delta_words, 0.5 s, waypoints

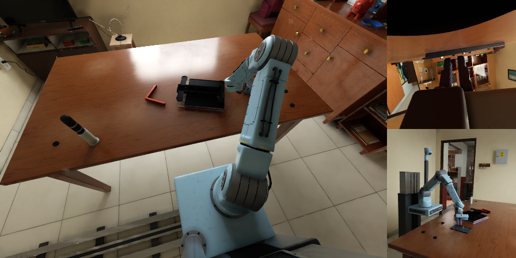R 338 634 713, 65 59 48, -60 0 80, 11. Base. Camera 658, 0 84 54, 100 0 0

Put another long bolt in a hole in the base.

R right 5 down 8 away 4 tipaway 0 B500501500
